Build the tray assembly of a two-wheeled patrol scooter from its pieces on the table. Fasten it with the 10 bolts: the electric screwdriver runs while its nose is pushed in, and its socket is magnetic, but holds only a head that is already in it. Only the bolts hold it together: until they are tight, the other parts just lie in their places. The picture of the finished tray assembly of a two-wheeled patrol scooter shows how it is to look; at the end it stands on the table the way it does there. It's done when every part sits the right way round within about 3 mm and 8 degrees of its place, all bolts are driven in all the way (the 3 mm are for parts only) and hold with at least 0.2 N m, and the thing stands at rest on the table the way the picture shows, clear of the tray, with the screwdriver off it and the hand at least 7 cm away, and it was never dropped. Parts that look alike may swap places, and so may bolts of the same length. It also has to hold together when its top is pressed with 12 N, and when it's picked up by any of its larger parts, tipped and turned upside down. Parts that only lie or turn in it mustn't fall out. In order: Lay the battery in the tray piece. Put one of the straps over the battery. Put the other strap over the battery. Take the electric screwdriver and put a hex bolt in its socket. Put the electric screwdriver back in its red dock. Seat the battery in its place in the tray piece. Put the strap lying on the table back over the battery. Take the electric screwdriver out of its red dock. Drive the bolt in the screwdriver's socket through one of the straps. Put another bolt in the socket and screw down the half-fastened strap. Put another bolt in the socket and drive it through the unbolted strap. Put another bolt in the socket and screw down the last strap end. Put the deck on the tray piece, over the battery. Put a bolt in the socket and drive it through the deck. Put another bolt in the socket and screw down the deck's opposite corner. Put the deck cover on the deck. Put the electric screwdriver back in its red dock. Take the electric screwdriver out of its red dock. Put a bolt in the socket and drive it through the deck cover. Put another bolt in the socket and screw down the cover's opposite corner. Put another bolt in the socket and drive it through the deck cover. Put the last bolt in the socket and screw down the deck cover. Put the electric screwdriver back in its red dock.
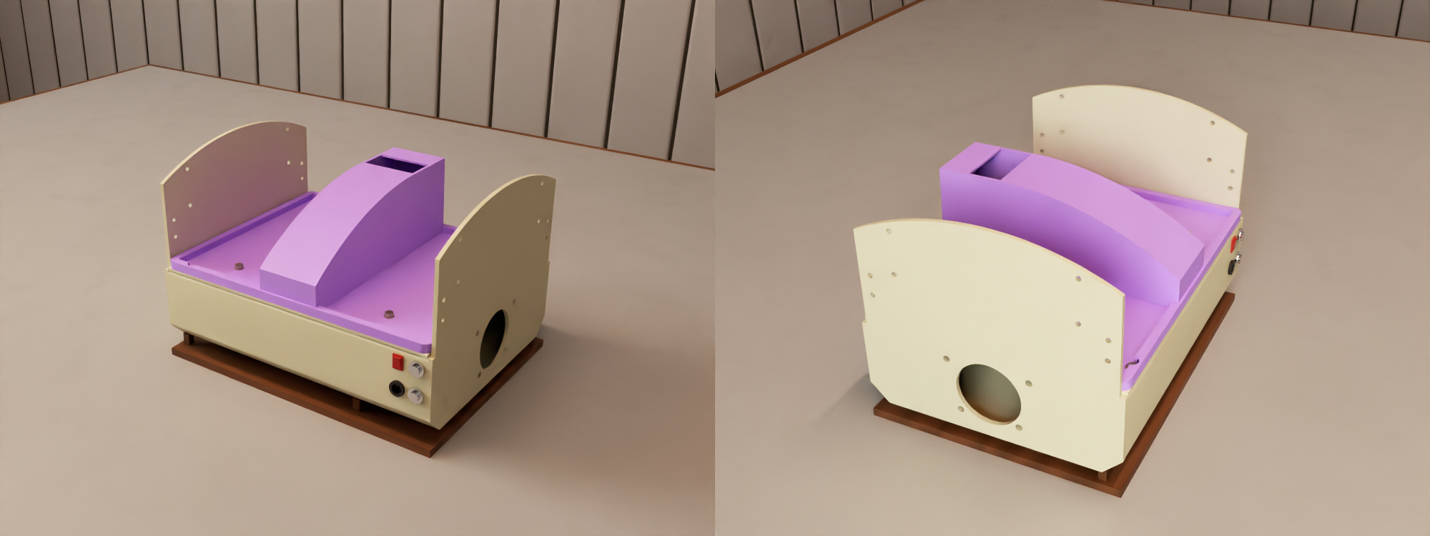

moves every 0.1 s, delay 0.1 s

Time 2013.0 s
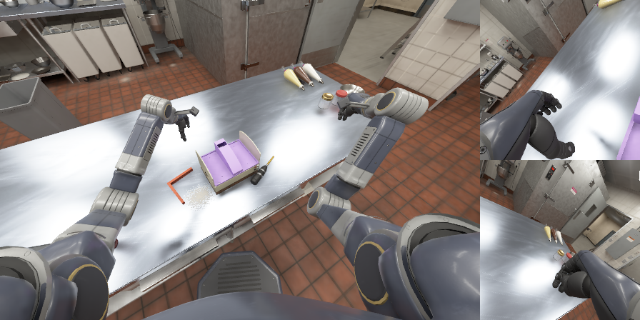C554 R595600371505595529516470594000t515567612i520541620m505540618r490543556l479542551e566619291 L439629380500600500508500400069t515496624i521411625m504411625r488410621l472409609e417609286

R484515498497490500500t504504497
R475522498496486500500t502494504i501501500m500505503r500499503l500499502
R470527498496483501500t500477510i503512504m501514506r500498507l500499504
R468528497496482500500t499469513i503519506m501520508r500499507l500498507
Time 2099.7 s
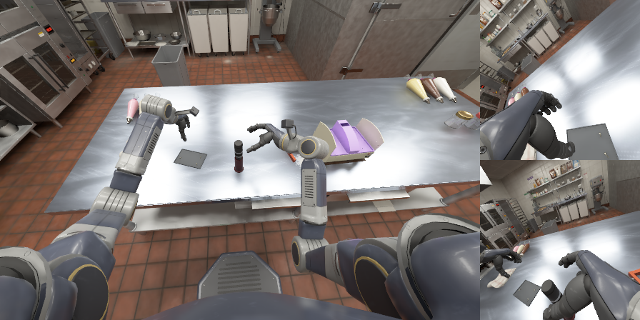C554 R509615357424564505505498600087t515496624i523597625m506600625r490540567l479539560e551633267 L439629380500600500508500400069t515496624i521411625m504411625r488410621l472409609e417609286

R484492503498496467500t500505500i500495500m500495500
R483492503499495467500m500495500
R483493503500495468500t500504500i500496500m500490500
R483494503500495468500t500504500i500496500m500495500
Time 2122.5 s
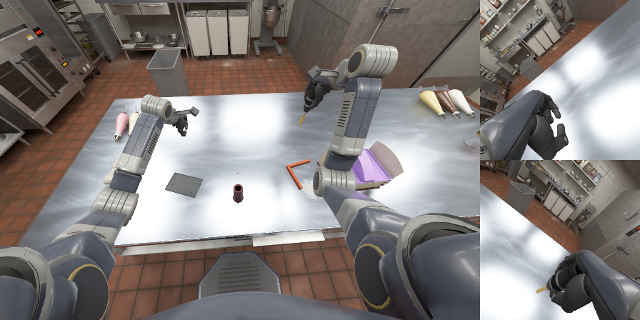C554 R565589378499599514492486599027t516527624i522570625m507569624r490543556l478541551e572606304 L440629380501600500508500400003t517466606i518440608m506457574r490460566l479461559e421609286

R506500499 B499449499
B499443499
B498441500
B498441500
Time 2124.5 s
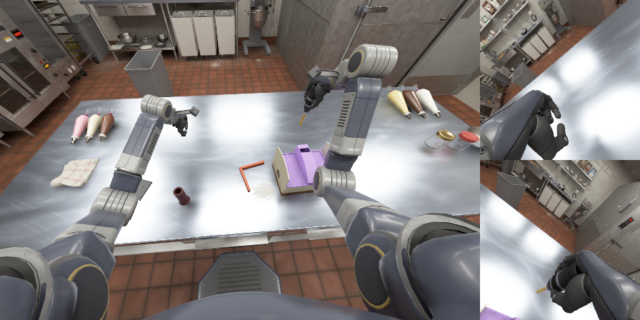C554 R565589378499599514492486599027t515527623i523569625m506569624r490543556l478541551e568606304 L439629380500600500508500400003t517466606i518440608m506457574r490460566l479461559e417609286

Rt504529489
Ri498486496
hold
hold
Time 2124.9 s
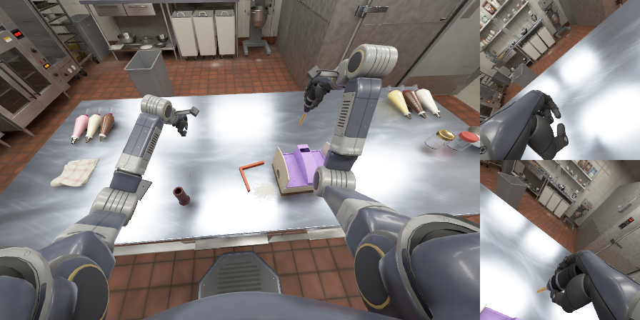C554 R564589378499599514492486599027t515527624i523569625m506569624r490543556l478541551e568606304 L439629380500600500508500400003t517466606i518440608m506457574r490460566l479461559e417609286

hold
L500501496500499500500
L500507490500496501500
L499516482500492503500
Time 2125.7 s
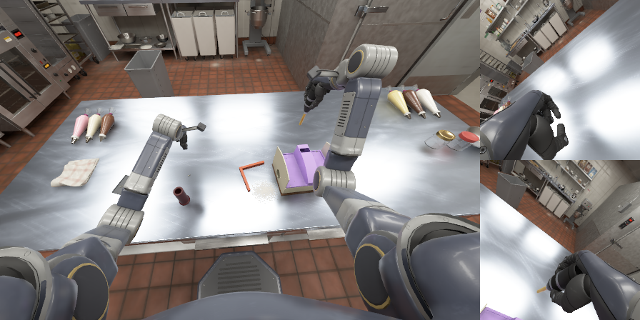C554 R564589378499599514492486599027t515527624i523569625m506569624r490543556l478541551e568606304 L438643367493600499529501404003t517466606i518440608m506457574r490460566l479461559e420620275

L498529470498486505500
L498528468499486505500
L497527470498486504500
L496526473498487504500e507509485
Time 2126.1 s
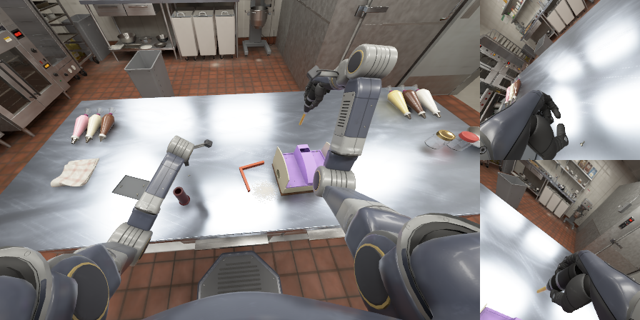C554 R564589378499599514492486599027t515527624i523569625m506569624r490543556l478541551e568606304 L437656354487599494550501413003t517466606i518440608m506457574r490460566l479461559e426628264

L498523478498490504500
L499517483498493503500
L500508491499496501500
L499502497
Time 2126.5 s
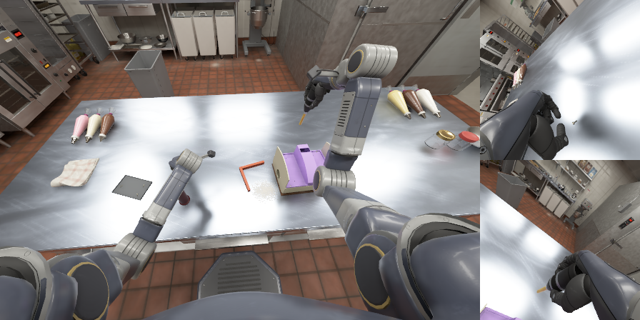C554 R564589378499599514492486599027t515527624i523569625m506569624r490543556l478541551e568606304 L436663347484598490559502419003t517466606i518440608m506457574r490460566l479461559e428630260

hold
hold
L500499499
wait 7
L500500499500502500500
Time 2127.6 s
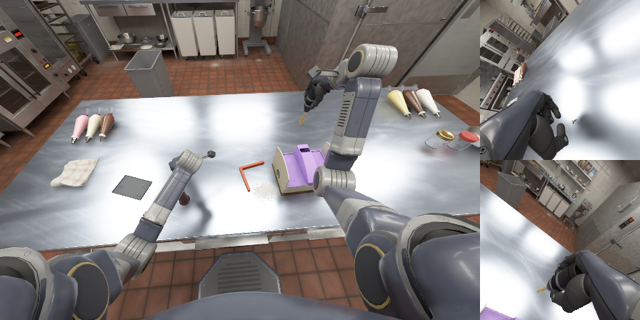C554 R564589378499599514492486599027t515527624i523569625m506569624r490543556l478541551e568606304 L436663347484598490559501420003t517466606i518440608m506457574r490460566l479461559e428630260

L501502499500507500500
L502504500500512500500
L503506500500518500500
L504507500500522500500
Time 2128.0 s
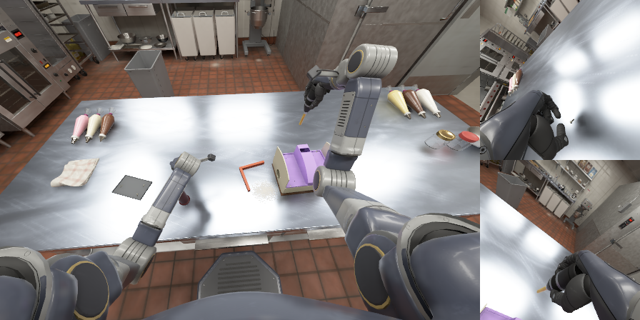C554 R564589378499599514492486599027t515527624i523569625m506569624r490543556l478541551e568606304 L437665347482598493544501410003t517466606i518440608m506457574r490460566l479461559e428631255

L504508500501523500500
L504509500501522499500
L502509501500519499500
L502510501500515500500e497500493
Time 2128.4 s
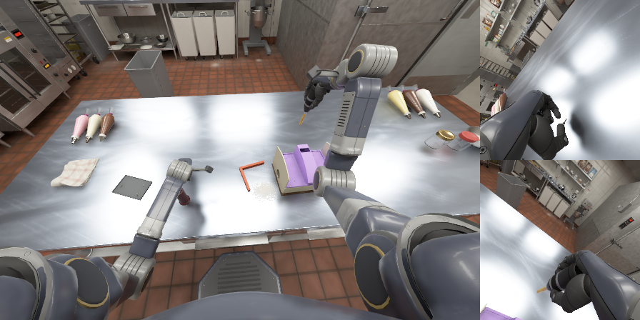C554 R564589378499599514492486599027t515527624i523569625m506569624r490543556l478541551e568606304 L439669348482598499512501401003t517466606i518440608m506457574r490460566l479461559e429633248

L501511500501509500500
L500509499500504500500
L500507498
L500505498
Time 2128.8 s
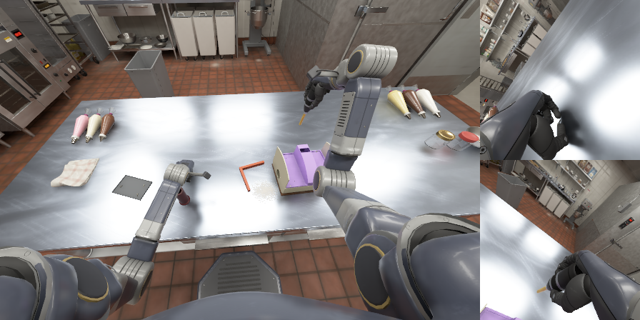C554 R564589378499599514492486599027t515527624i523569625m506569624r490543556l478541551e568606304 L439673349481598501503502400003t517466606i518441607m506457574r490460566l479461559e429633247

hold
Lt500500501
Li499499502
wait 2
Lt501500501
L500505498t500496501i500504502
Li500504501
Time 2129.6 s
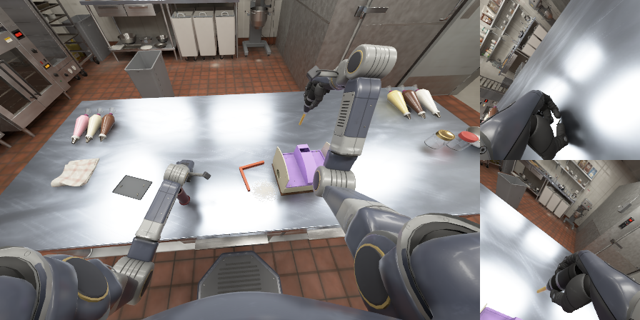C554 R564589378499599514492486599027t515527624i523569625m506569624r490543556l478541551e568606304 L439673349481598502503502400001t517465606i518441607m506457574r490460566l479461559e429633247

L500505497499500500500i500504501
Lt500498500i500504500
Rt504530489 Li500504501
L500505497t501499500
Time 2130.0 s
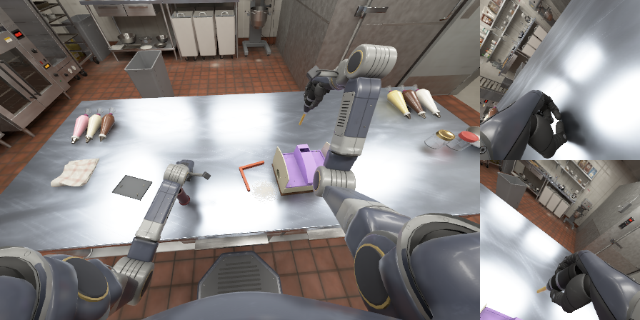C554 R564589378499599514492486599027t515527624i523569625m506569624r490543556l478541551e568606304 L439673349482598502503503400000t517461606i519445607m506457574r490460566l479461559e429633247

Lt500504501i500504501
Lt501501500i500500501
Rm500486495 Lt500498499i500502499m500499499r500500499l500500499
Lt501496498i501502499m500500497r500500497l501500497
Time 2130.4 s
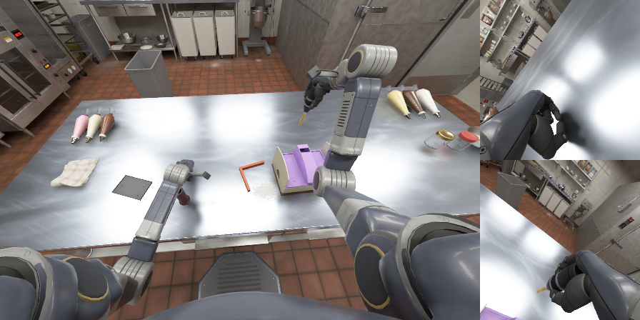C554 R564589378499599514492486599027t516526624i523569625m506569624r490543556l478541551e568606304 L439673349482598502503503400000t517462606i519446607m506457574r490460566l479461559e429633247

Lm500500497
Li500502500m500500497r500500497l501499497
Lm500500497r500500497l500500498
Lm500500497r500500497l500500498
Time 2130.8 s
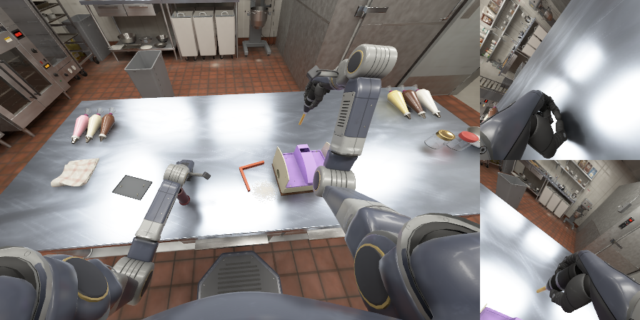C554 R564589378499599514492486599027t516526624i523569625m506569624r490543556l478541551e568606304 L439673349482598502503503400000t518460605i519446606m506457570r490460562l479460556e429633247

Lm500500497r500500497l500500498
Lm500500497r500499498
Lm500500497l500499498
Rt502530488 Lm500499498r500499499
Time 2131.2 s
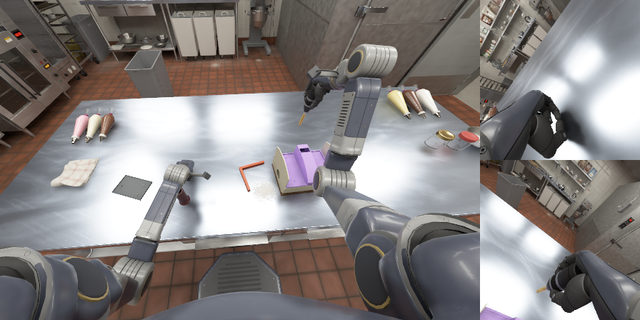C554 R564589378499599514492486599027t516526624i523569625m506569624r490543556l478541551e568606304 L439673349481598502503503400000t518460605i519446606m506457566r490460559l479460553e429633247

Lr499499499l500499499
hold
Lr500499499
Lr500499499
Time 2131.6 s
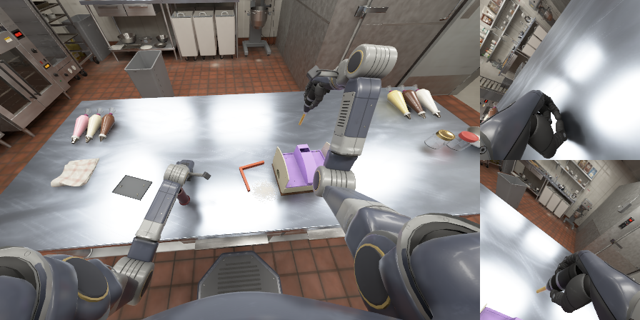C554 R564589378499599514492486599027t515527624i523569625m506569624r490543556l478541551e568606304 L439673349481598502503503400000t518460605i519446606m506456565r490458557l478459552e429633247

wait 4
L500503497
L500499496
L499495496
L499491498
L499489500t500498500i501503499
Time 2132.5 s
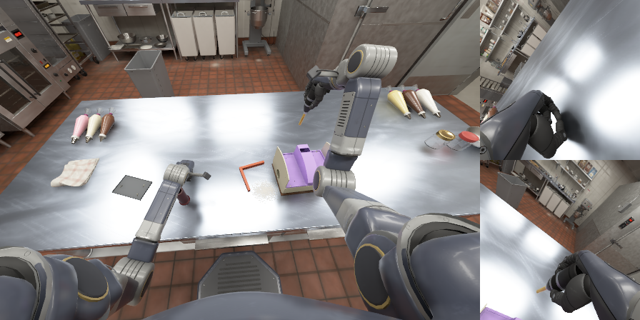C554 R564589378499599514492486599027t515527624i523569625m506569624r490543556l478541551e568606304 L439672348482598501503501400000t518460605i519447607m506456565r490458557l478459552e429633246

L500492500
L500497499
Lt499497499
hold
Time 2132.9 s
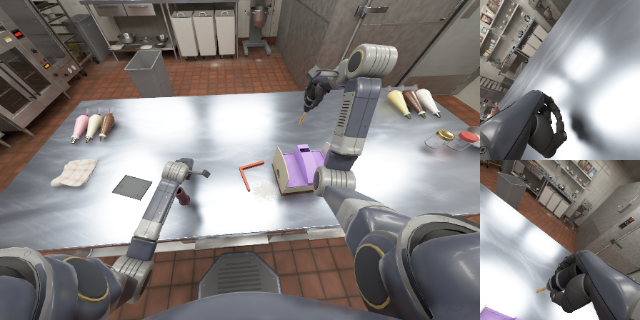C554 R564589378499599514492486599027t515527624i523569625m506569624r490543556l478541551e568606304 L439669348481598501503501400000t518460606i520447607m506456565r490458557l478459552e429633247

Lt500497499i500503498
hold
hold
L500489499
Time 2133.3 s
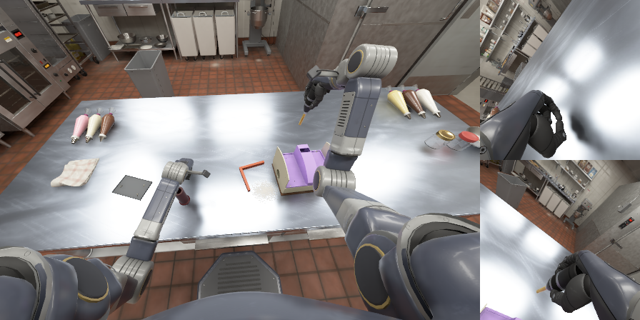C554 R564589378499599514492486599027t515527624i523569625m506569624r490543556l478541551e568606304 L439670348481598501503501400000t517460606i519447607m506456565r490458557l478459552e429633247

L500471500
L500469500
L499484499
L499496499i501504498
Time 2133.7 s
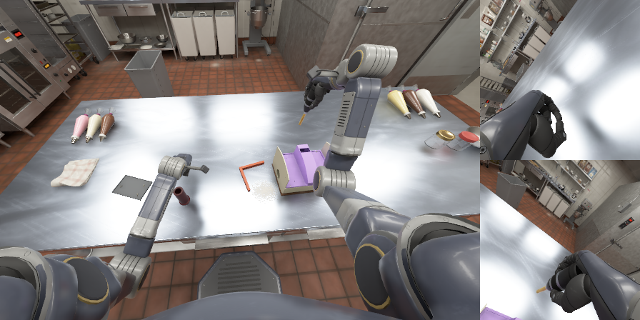C554 R564589378499599514492486599027t515527624i523569625m506569624r490543556l478541551e568606304 L439660349481598501503502400000t517460606i519447607m506456565r490458557l478459552e426632250

hold
hold
hold
hold
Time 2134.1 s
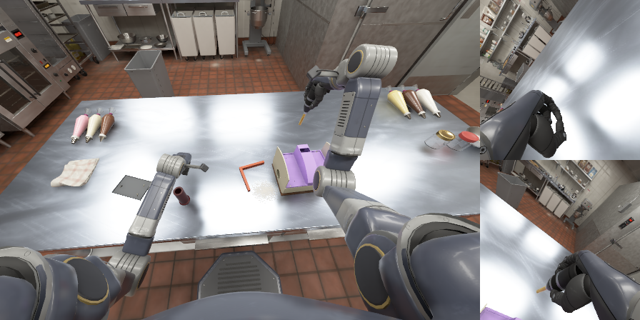C554 R564589378499599514492486599027t515527624i523569625m506569624r490543556l478541551e568606304 L439660349481598501503501400000t518460606i520447608m506456565r490458557l478459552e426632250

B500501500
B500508500
B500519500
B501532500
Rm500485494 B501543500
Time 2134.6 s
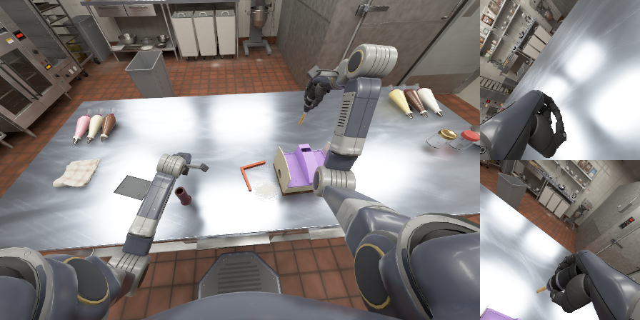C554 R564590378498599514492486599027t515527624i523569625m506569624r490543556l478541551e563606304 L438659349481598501503501400000t518460606i520447608m506456565r490458557l478459552e422632250

B501552500
B501558500
Li500504497 B501561500
B501560500
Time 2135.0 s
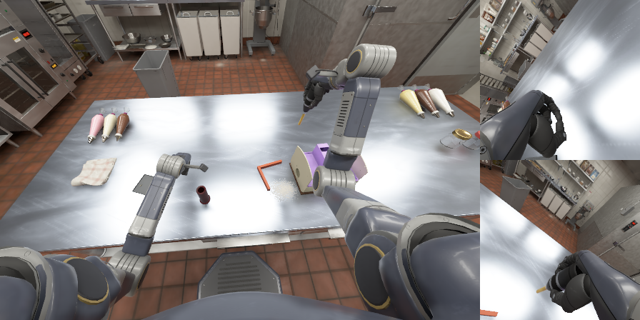C554 R564589378499599514492486599027t515527624i523569625m506569624r490543556l478541551e564606304 L439660349481598501503501400000t518460606i520447608m506456565r490458557l478459552e423632250

B501557500
B500552500
B500544500
Lt500498499 B501534500
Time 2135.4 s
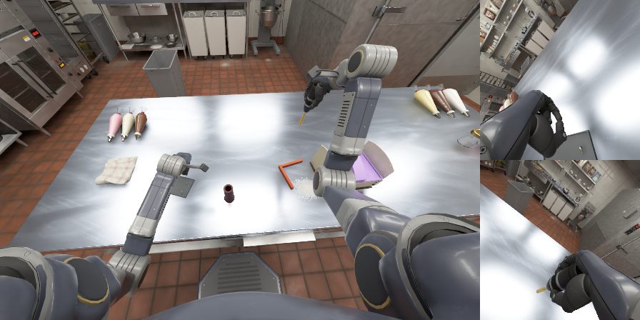C554 R565589378499599514492486599027t515527624i523569625m506569624r490543556l478541551e567606304 L440660349482598501503501400000t517460606i519447608m506456565r490458557l478459552e425632250

Rt504530489 B501522500
B500509500
hold
hold
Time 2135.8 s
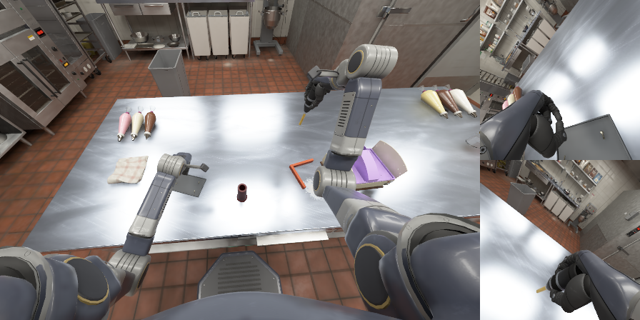C554 R565589378499599514492486599027t516527624i523569625m506569624r490543556l478541551e570606304 L440660349482598501503501400000t517460606i519447607m506456565r490458557l478459552e428632251

Rt502530488m500486494
hold
hold
hold
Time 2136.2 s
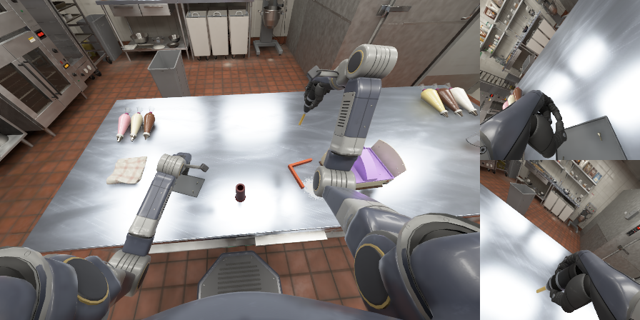C554 R564589378499599514492486599027t516527624i523569625m506569624r490543556l478541551e568606304 L439660349481598501503501400000t517460606i519447607m506456565r490458557l478459552e426632250

hold
hold
hold
hold
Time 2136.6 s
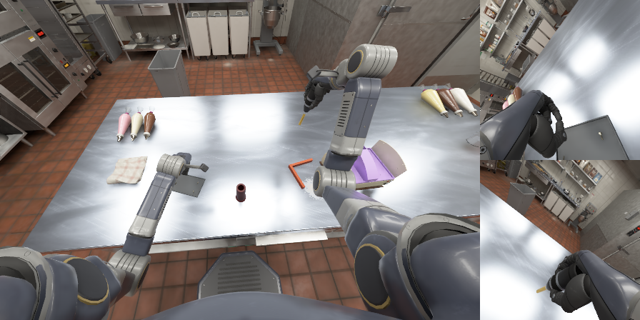C554 R564589378499599514492486599027t516527624i523569625m506569624r490543556l478541551e568606304 L439660349481598501503501400000t517460606i519447607m506456565r490458557l478459552e426632250

hold
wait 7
Lt500498500
hold
hold
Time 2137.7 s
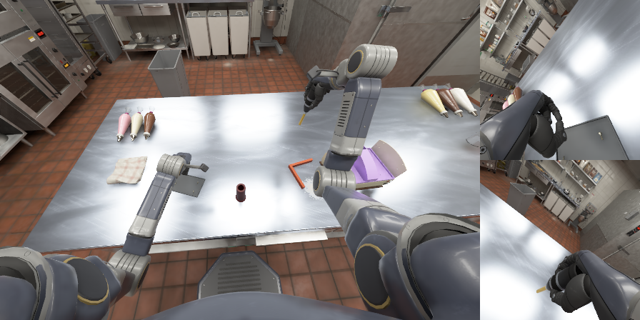C554 R564589378499599514492486599027t516527624i523569625m506569624r490543556l478541551e568606304 L439660349481598501503501400000t517460606i519447607m506456565r490458557l478459552e426632250

hold
Lt501496497i501502499
Li500502500
hold
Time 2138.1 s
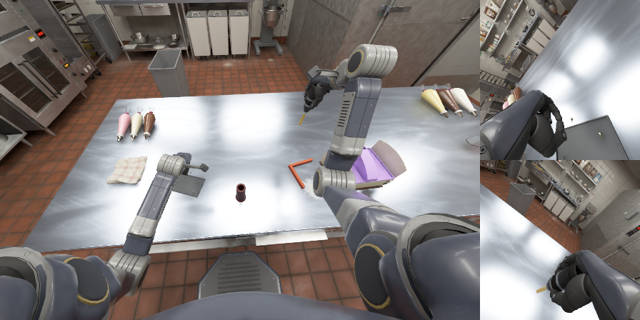C554 R564589378499599514492486599027t516527624i523569625m506569624r490543556l478541551e568606304 L439660349481598501503501400000t518459606i520448606m506456565r490458557l478459552e426632250

hold
hold
Lt500497499
hold
hold
Lt501496498
Li501503499
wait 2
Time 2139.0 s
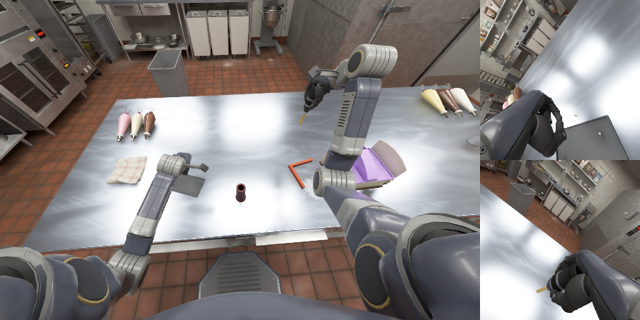C554 R564589378499599514492486599027t516527624i523569625m506569624r490543556l478541551e568606304 L439660349481598501503501400000t518459606i520449607m506456565r490458557l478459552e426632250

hold
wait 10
L500496499500502500500
L500491498500505500500
L499493496500516500500
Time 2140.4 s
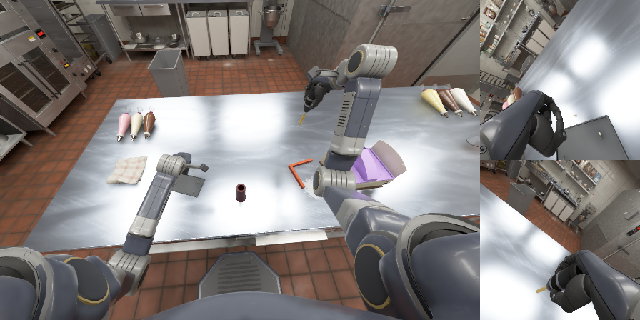C554 R564589378499599514492486599027t516527624i523569625m506569624r490543556l478541551e568606304 L439658349481598501501501400000t518459606i520449607m506456565r490458557l478459552e426632251

L498498494500528500500
L498501492500534500500
L499502492500535499500
L499503492500535499500e478491500
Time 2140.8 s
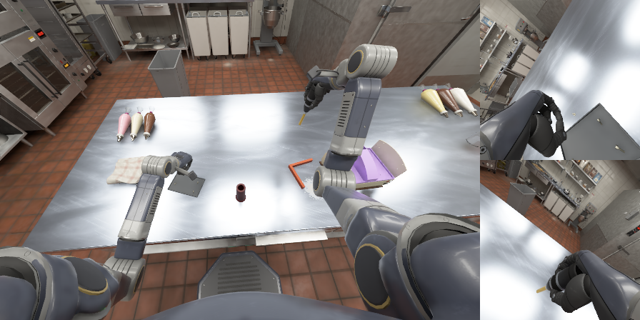C554 R564589378499599514492486599027t516527624i523569625m506569624r490543556l478541551e568606304 L439658347483598509459501409000t518459606i520449607m506456565r490458557l478459552e422631247

L499503493501536500500
L498503493500536500500
L498503493500536500500
L498504493500535499500
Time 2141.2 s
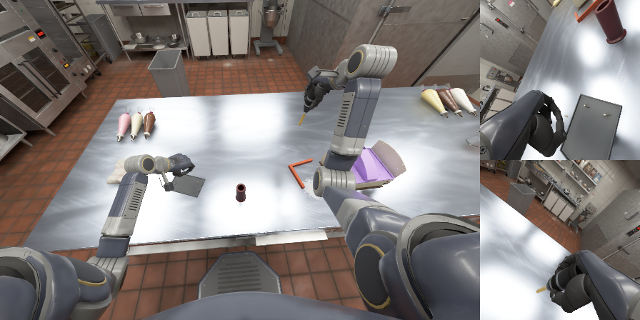C554 R564589378499599514492486599027t516527624i523569625m506569624r490543556l478541551e568606304 L439659344490598517418502443000t518459606i520449607m506456565r490458557l478459552e411626250

L499504493499535499500
L499504493500536500500
L498504494500536500500
L498503494500535500500
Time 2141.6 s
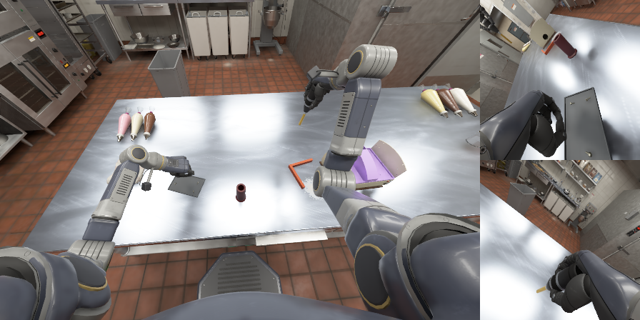C554 R564589378499599514492486599027t516527624i523569625m506569624r490543556l478541551e568606304 L438662342501598519400502495000t518459606i520449607m506456565r490458557l478459552e404618260

L499503494500535500500e493478532
L499504494500535500500
L499504494500535500500
L500505495500534500500
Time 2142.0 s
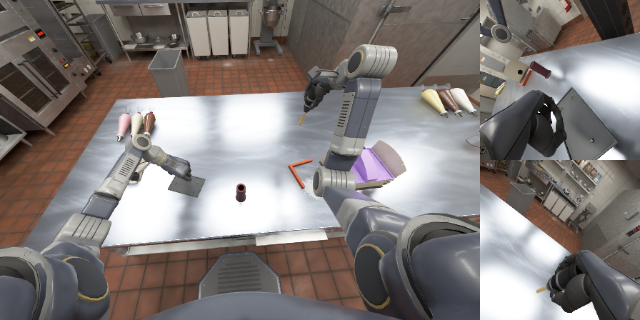C554 R564589378499599514492486599027t516527624i523569625m506569624r490543556l478541551e568606304 L438664339511598516412502547000t518459606i520449607m506456565r490458557l478459552e403609274

L499505496500533500500
L499505495500530500500
L500505495500526500500
L500506496500522500500
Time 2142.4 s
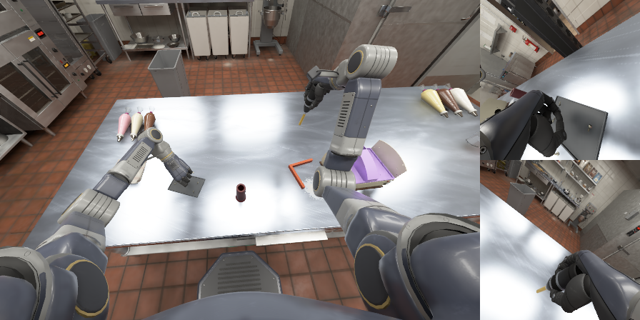C554 R564589378499599514492486599027t516527624i523569625m506569624r490543556l478541551e568606304 L438666337518598509444502583000t518459606i520449607m506456565r490458557l478459552e408604284

L500507496500517501500
L500508497500510501500
L501509497e504498505
L501508498
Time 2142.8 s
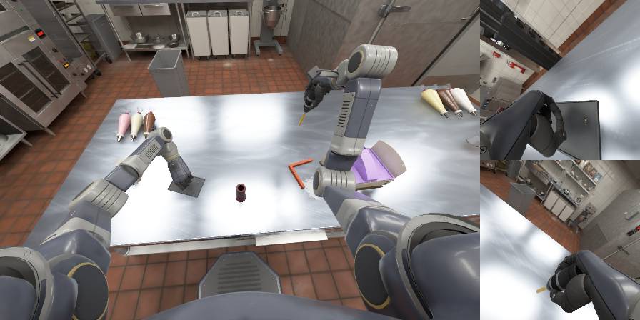C554 R564589378499599514492486599027t516527624i523569625m506569624r490543556l478541551e568606304 L438670336519598505464502593000t518459606i520449607m506456565r490458557l478459552e411602288

L500506499
L500503499
Ri499486496 L500501498
hold
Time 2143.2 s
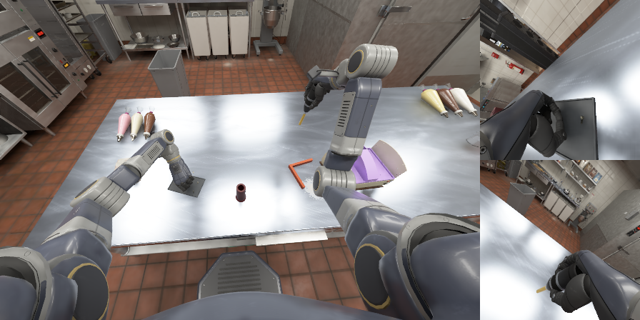C554 R564589378499599514492486599027t516527624i523569625m506569624r490543556l478541551e568606304 L438672336519598505463502593000t518459606i520449607m506456565r490458557l478459552e411602288

hold
hold
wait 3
Lt500499499i499500500m500500503r500500502l501500502
Lt500502500i499496501m500501507r500501506l501501505
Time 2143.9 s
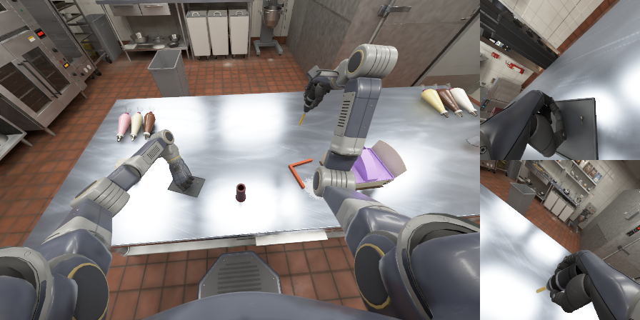C554 R564589378499599514492486599027t515527624i523569625m506569624r490543556l478541551e568606304 L438672336519598505463502593000t518459606i520449607m506456565r490458557l478459552e411602288

Lt500504500i499494501m500501508r500501505l500501504
Li499494501m500501504
Li499495501m500500502r500500502l500500502
Lt500505500i499493501m500500502r500500502
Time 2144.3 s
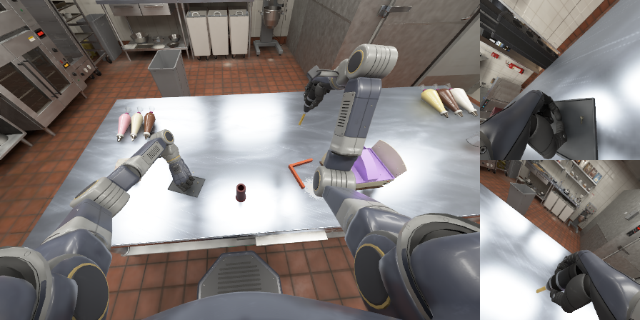C554 R564589378499599514492486599027t515527624i523569625m506569624r490543556l478541551e568606304 L438672336519598505463502593000t518462606i519444607m506457572r490459563l478460557e411602288

Li499493501r500500502l500500502
Lt500503501r500500502
Lr500501501
Li499499501
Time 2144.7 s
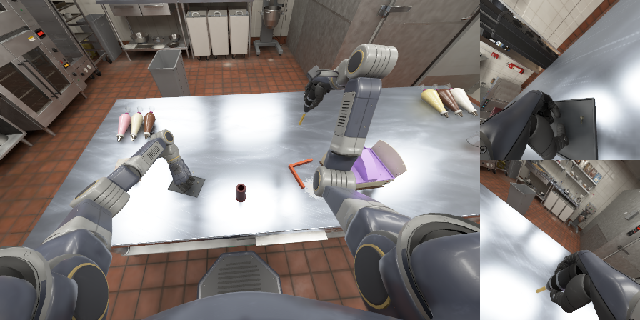C554 R564589378499599514492486599027t515527624i523569625m506569624r490543556l478541551e568606304 L438672336519598505463502593004t518466606i518438607m506457574r490459566l478460559e411602288

L500500499t500497499i500503499m500500498r500500499l501500499
Li500504499m500500497r500500497l501500497
Lm500500497
Li500502500m500500497r500500497l500500498
